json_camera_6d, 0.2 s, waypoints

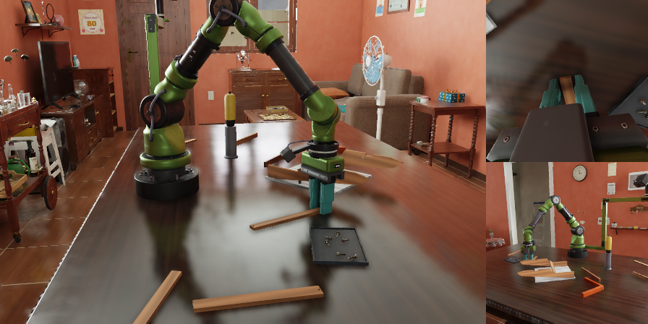R 180 102 1003, 1 96 26, 50 22 -84, 26. Camera 382, -2 -96 -27
{"arm": {"position": [0.180, 0.102, 1.003], "rotation": [0.867, -0.143, 0.478, 0.499, 0.223, -0.838], "gripper": 0.026}}

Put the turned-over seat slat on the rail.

{"arm": {"position": [0.164, 0.098, 0.993], "rotation": [0.867, -0.143, 0.478, 0.498, 0.223, -0.838], "gripper": 0.036}}
